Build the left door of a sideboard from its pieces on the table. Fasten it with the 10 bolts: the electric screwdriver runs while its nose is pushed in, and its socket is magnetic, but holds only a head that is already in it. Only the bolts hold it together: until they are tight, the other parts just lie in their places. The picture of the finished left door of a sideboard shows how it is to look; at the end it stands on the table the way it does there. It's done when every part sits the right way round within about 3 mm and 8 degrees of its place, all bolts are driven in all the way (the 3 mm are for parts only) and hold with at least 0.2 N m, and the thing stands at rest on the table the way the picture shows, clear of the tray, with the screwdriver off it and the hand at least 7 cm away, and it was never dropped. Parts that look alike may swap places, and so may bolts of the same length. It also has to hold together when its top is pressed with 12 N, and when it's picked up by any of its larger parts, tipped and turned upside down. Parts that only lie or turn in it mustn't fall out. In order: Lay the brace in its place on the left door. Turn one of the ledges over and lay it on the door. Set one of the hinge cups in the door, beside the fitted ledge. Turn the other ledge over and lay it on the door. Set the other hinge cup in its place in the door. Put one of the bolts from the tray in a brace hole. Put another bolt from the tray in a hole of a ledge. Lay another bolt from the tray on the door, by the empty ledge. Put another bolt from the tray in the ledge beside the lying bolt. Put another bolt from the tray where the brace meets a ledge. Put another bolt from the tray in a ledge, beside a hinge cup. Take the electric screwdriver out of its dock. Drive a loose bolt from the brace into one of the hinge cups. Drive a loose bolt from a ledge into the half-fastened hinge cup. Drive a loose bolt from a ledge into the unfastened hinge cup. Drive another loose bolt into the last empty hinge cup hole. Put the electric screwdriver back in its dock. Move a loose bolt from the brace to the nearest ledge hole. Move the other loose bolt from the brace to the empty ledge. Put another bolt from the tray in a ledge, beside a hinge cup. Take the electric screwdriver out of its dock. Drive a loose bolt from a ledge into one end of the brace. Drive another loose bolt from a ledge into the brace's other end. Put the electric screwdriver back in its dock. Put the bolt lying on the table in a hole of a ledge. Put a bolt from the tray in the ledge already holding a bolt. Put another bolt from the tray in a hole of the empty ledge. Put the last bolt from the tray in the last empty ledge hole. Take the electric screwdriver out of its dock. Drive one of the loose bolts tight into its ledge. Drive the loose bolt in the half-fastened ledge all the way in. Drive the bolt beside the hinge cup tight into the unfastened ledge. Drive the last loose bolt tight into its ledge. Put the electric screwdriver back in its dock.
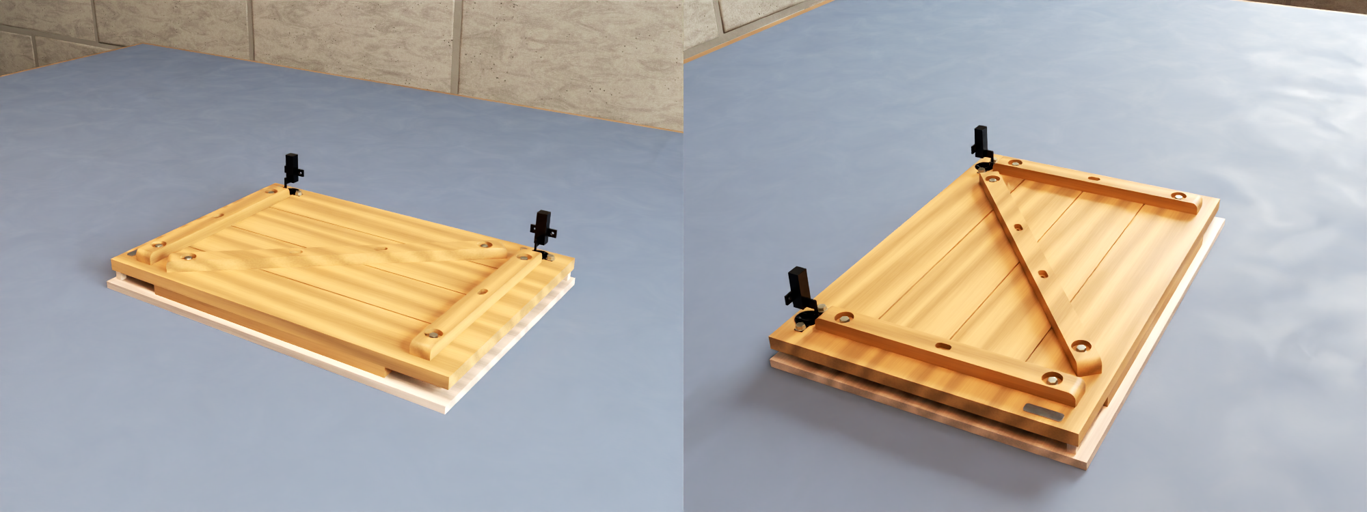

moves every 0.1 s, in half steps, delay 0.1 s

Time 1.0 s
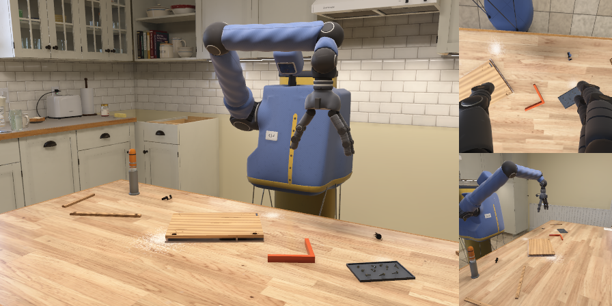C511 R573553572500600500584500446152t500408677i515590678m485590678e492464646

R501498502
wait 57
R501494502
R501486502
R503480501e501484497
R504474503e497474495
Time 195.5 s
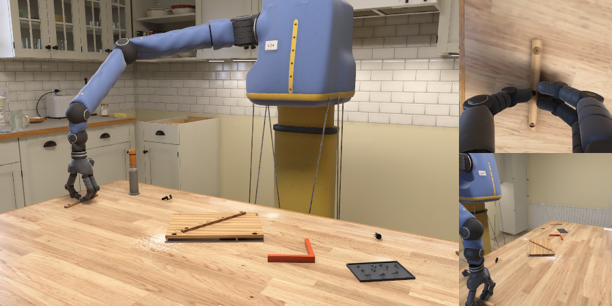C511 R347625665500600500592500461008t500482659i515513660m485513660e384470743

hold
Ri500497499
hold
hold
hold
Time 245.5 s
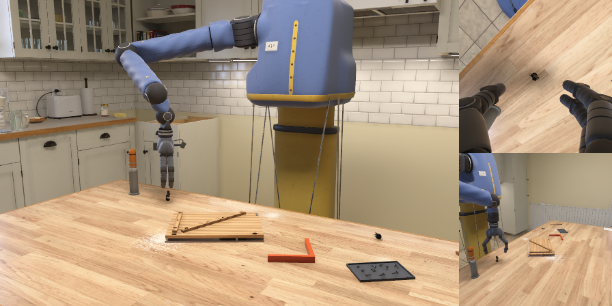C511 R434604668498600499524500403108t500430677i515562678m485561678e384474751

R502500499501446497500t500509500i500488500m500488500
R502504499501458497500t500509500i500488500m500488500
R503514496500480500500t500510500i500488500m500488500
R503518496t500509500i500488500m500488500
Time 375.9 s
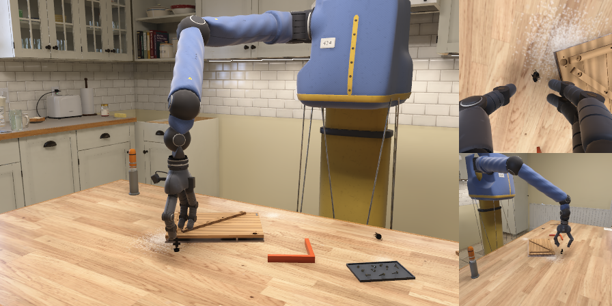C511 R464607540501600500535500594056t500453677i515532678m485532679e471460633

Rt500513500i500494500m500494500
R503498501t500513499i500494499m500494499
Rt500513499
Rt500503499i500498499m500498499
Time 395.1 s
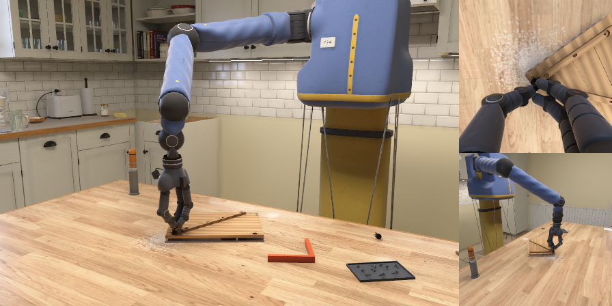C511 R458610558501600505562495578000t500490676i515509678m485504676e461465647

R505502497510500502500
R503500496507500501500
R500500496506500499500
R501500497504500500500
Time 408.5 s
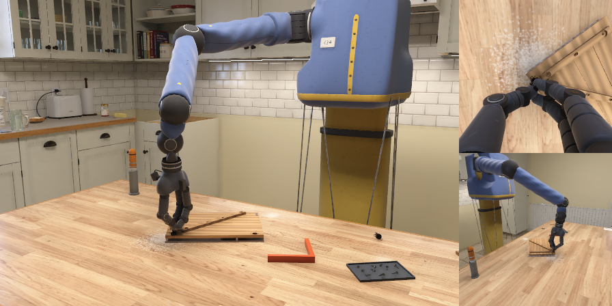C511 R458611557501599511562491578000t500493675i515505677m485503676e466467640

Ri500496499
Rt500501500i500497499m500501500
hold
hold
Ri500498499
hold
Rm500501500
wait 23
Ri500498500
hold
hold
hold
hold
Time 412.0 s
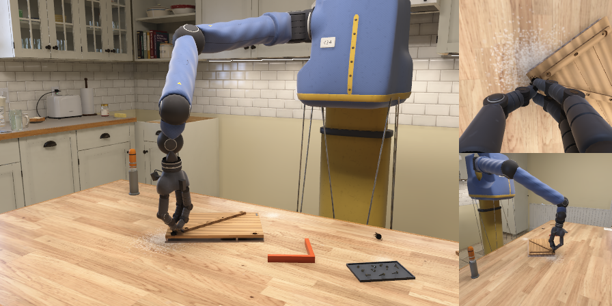C511 R458611556501599511562491578000t500492676i515505677m485505677e466467640

hold
hold
hold
hold
hold
hold
hold
hold
hold
hold
hold
hold
hold
hold
hold
hold
hold
Ri500499499
hold
hold
hold
hold
hold
hold
hold
hold
Ri500499500
hold
hold
hold
hold
hold
hold
hold
hold
hold
hold
hold
Rt500502499
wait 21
R504496503t500502499
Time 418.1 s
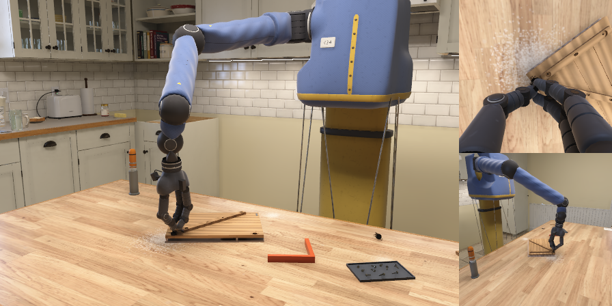C511 R458611556501599511562491578000t500492676i515505677m485505677e466467640

R504492503498502501500i500498500m500499500
R502492504496506500500
R503494505493510499500
R503496505493512499500i500497499
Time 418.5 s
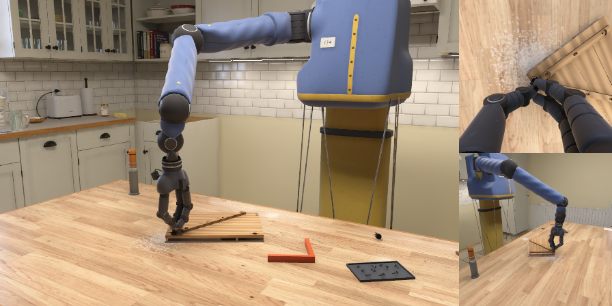C511 R458610557501600510564492577000t500492676i515506678m485505677e464466642

R503496505493512499500t500503499
R504496505493512499500
R501498506493514499500
R501498506495510498500i500496499
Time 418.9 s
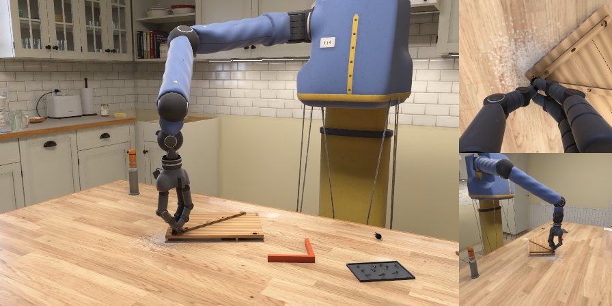C511 R458610558502600504570495571000t500492676i515506678m485504677e460467648

hold
Rm500499500
Ri500496498
hold
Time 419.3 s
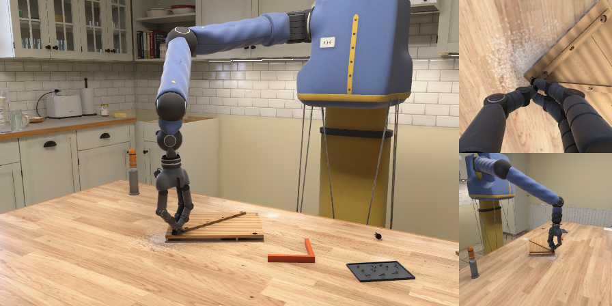C511 R458610558503600502574496568000t500492676i515506678m485504677e458467651

hold
hold
R503496501
hold
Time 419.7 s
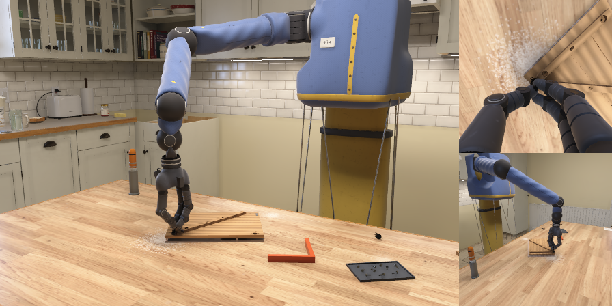C511 R458610558504600502573496568000t500492676i515505678m485504677e458467651

hold
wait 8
R504496500504502503500
R505494497511502504500i500496498
hold
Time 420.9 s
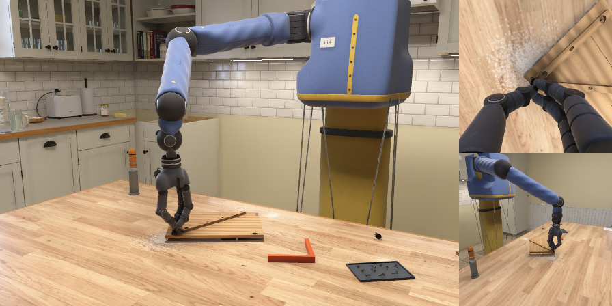C511 R458610558503600503574496567000t500492676i515505678m485504677e459467650

hold
R501496502
hold
hold
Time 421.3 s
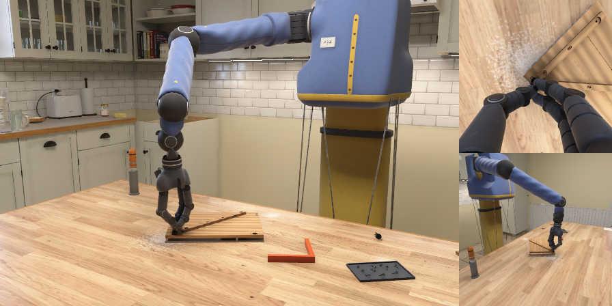C511 R458610558502600506574494567000t500492676i515505677m485504677e461467647

hold
hold
hold
hold
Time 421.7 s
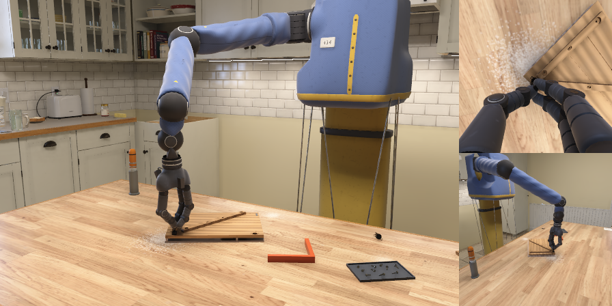C511 R458610558502600506574494567000t500492676i515505677m485504677e461467647

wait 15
Ri500495498
hold
hold
hold
hold
hold
hold
hold
Rt500502499
hold
hold
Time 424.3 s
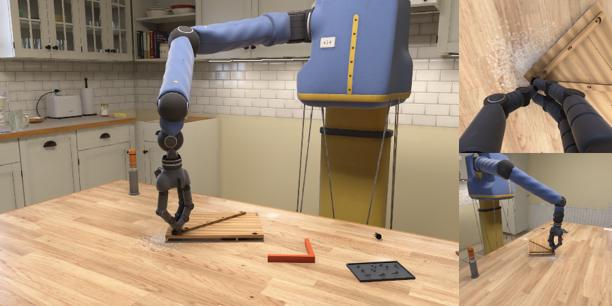C511 R458610558502600506574494567000t500492676i515505677m485504677e461467647

hold
Rt500503499
hold
hold
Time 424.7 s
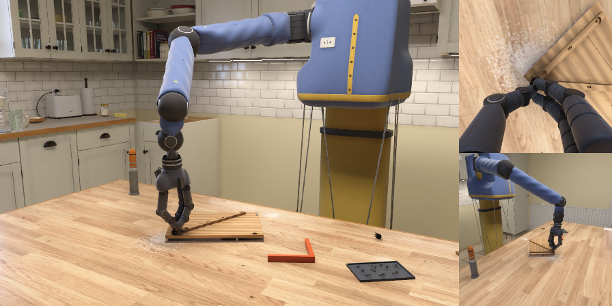C511 R458610558502600506574494567000t500492676i515505677m485504677e461467647

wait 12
R504498503
hold
R501500502
R501500502
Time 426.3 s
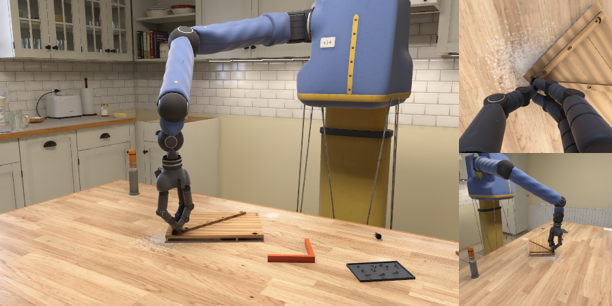C511 R458610558502600506574494567000t500492676i515505677m485504677e461467647

R503500501
R503496501
hold
hold
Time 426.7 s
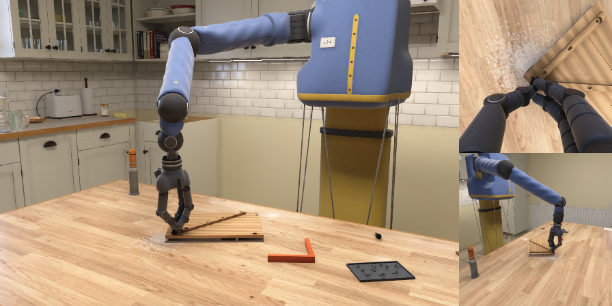C511 R458610558502600506574494567000t500492676i515505677m485504677e461468647

hold
hold
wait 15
R504496503497500499500
R503498505495500498500
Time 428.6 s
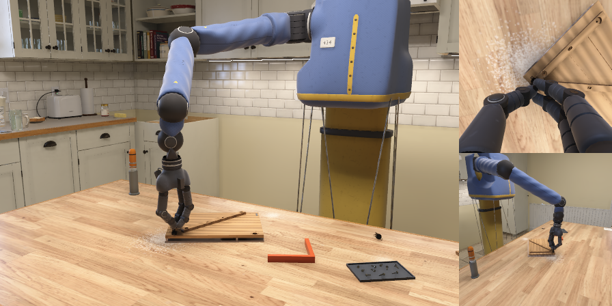C511 R458610558502600506574494567000t500492676i515505677m485504677e461468647

hold
R504500503502500499500
R504500498506500499500
R505500496507500501500i500496499
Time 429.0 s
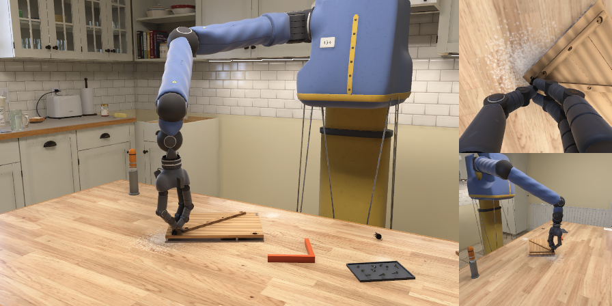C511 R458610558503600505574494567000t500492676i515505677m485504677e460468649

R503500496507500501500
R504500498506500499500
R502500499506500499500
R503496501500500500500
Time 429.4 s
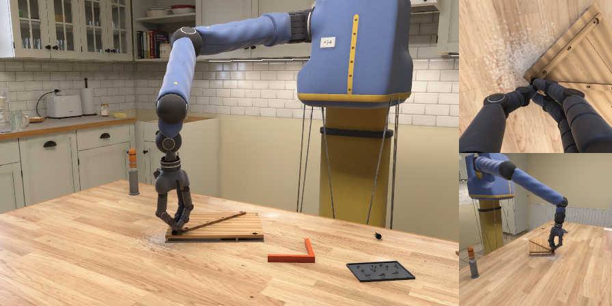C511 R458611558504599510574490566000t500492676i515505677m485504677e464468644

hold
hold
hold
hold
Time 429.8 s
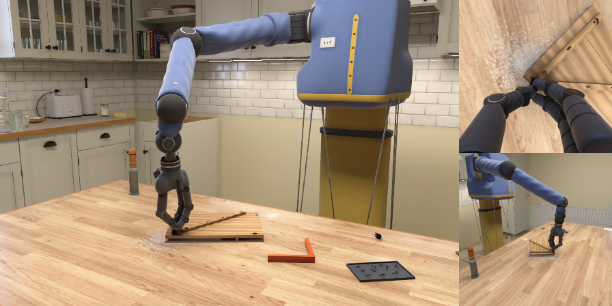C511 R458611558504599510574491566000t500492676i515505678m485504677e464468643

hold
hold
hold
hold
hold
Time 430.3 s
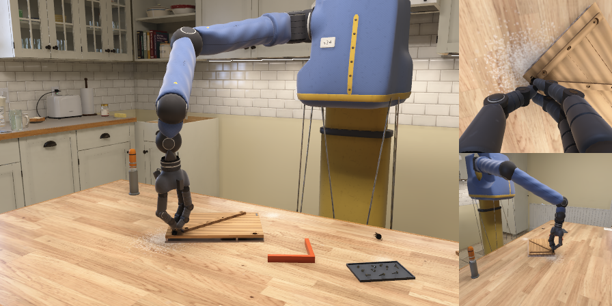C511 R458611558504599510574491566000t500492676i515505678m485504677e464468643

Ri500496498
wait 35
R503498501503500501500
R502498499505500502500
R503498496507502501500
R505500497509502500500
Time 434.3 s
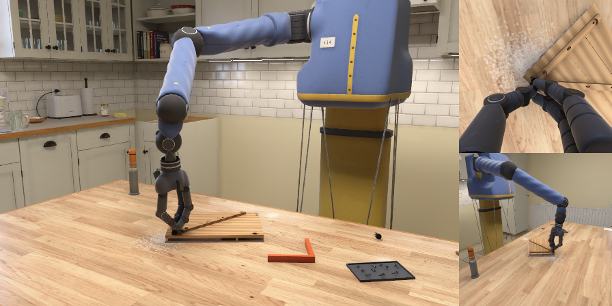C511 R458611557503599512574490566000t500492676i515505677m485504677e465469642

R504500498509500500500
R504498498507500501500
R502498499507502501500
R504500498507502501500
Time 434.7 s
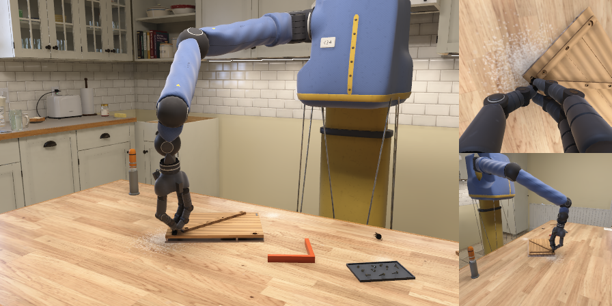C511 R458611557504598518575486565000t500492676i515505677m485504677e470470636

R503498496505500502500
R501498497
R503498501498500501500
R502498504494500501500
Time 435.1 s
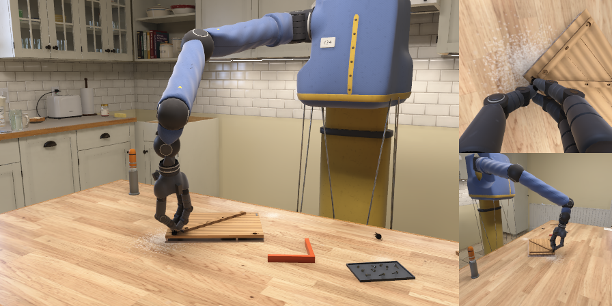C511 R458611556503598521575484564000t500492676i515505677m485504677e475471631

R502498504493500499500
R503498505493500499500
R503496505491500500500
R504496503
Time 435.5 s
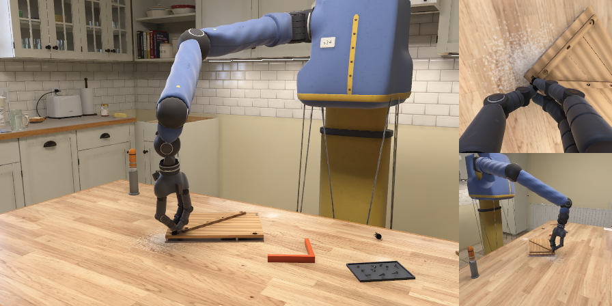C511 R458612557503598517575486564000t500492676i515505677m485504677e470471636

R504496505494500501500
R504498505494500501500
hold
R502500504
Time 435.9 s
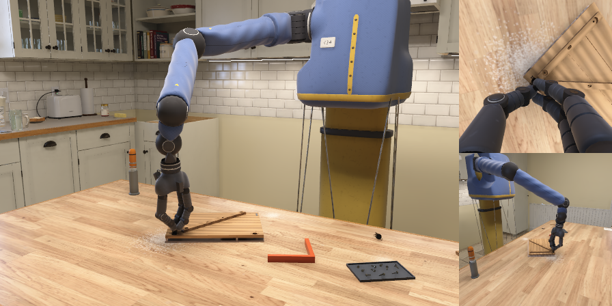C511 R458612557503599512575490565000t500492676i515505677m485504677e466470641

R503502501
R503502501502500499500
hold
R503500501
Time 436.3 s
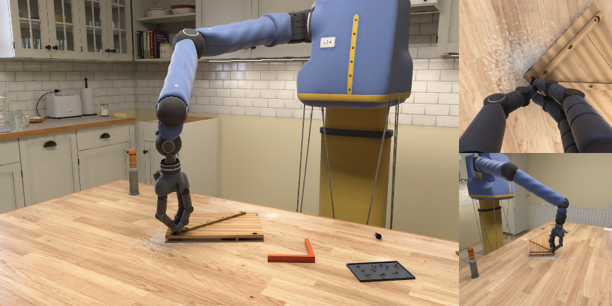C511 R458612557503599512575489565000t500492676i515505677m485504677e466470641

R503502501
hold
R503496501
hold
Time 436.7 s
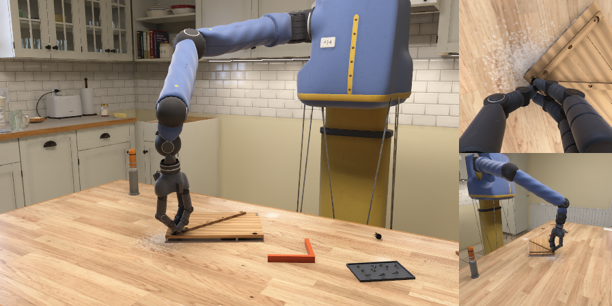C511 R458612557504599513575489565000t500492676i515505677m485504677e467470640

hold
hold
hold
hold
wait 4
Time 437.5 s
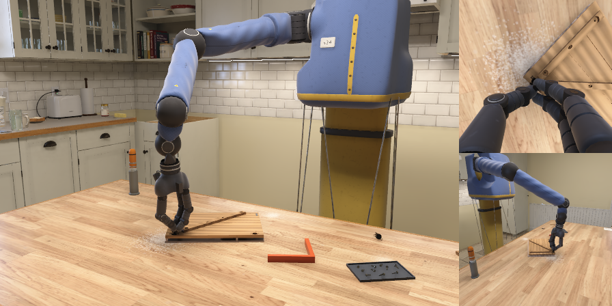C511 R458612557504599513575489565000t500492676i515505677m485504677e467470640

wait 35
Rt500502499i500498499
R504498503t500501500i500499500
Rt500499500i500501500m500501500
Rt500497500i500503500m500503500
Rt500496500i500504500m500505500
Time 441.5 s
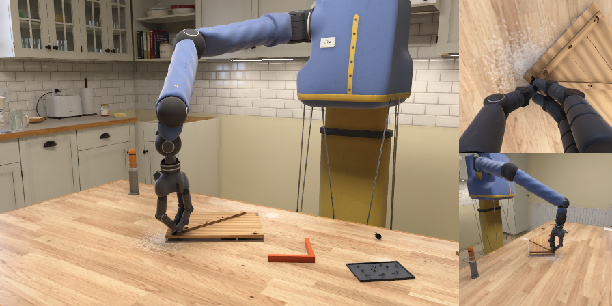C511 R458612557504599513575489565000t500491676i515505678m485504677e466470640

Rt500496500i500504500
Rt500497500i500504500
Rt500499500i500504500m500502500
Rt500499500m500504501
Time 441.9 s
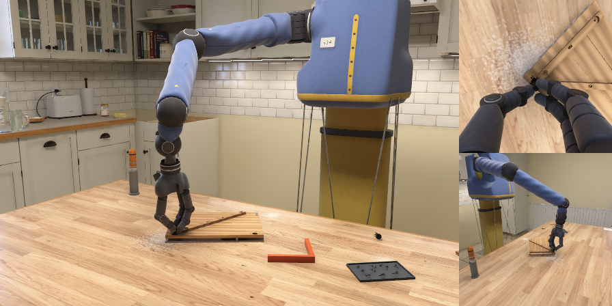C511 R458612557504599513575489565000t500487676i515510677m485509677e466470640

Rt500499500i500502501
Rt500497500i500504501m500505501
R501496502t500497500
Rm500503500
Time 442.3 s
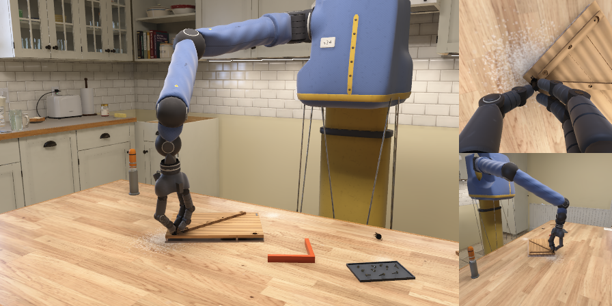C511 R458612557504599513575489565006t500485676i515514678m485513678e466470640

R503496501
Rt500496500i500503500m500504500
hold
hold
Rt500499500
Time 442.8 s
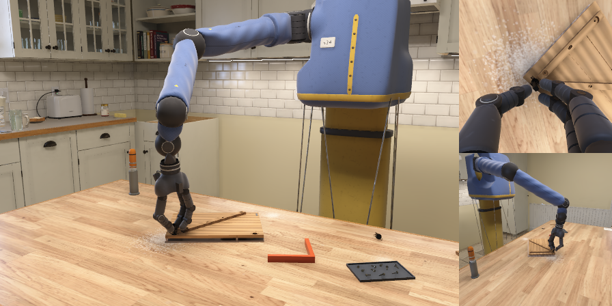C511 R458612557504599513575489565012t500482676i515517678m485516678e466470640

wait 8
R503492501
R503484501
R504474500
R507464496
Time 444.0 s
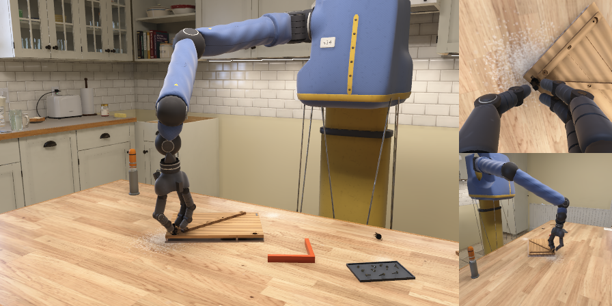C511 R458611557504599513575489565016t500480676i515518678m485518678e466469641

R508460494
R509468496
R508480498503500501500
R506490499
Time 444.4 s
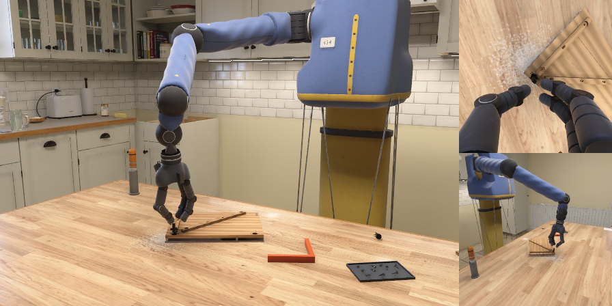C511 R459604556503599512575489565016t500480676i515518678m485518678e465465642

R504494498
hold
hold
hold
